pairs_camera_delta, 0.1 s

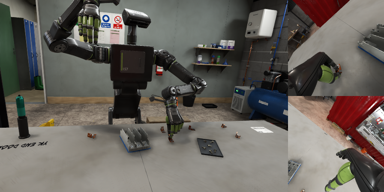R -191 -214 664, -6 96 26, 21 26 -94, 96, tips 15 -12 123, 21 106 124, 4 106 125, -13 107 122, -28 104 102. L 136 199 881, -6 96 26, -26 -27 93, 0, tips 15 -36 125, 16 -56 126, 6 -45 66, -10 -42 58, -22 -41 53. Base. Camera 441, 6 -97 -25

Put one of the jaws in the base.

R: position x=+0 y=+0 z=+0 | L: position x=-1 y=-25 z=-8 thumb thumb_x=+1 thumb_y=-8 thumb_z=-2 index index_x=+1 index_y=+7 index_z=-2 middle middle_x=+0 middle_y=+0 middle_z=+0 ring ring_x=-1 ring_y=+0 ring_z=+0 little little_x=+0 little_y=+0 little_z=+0 | base forward=+0 left=+0 turn_left=+0.0
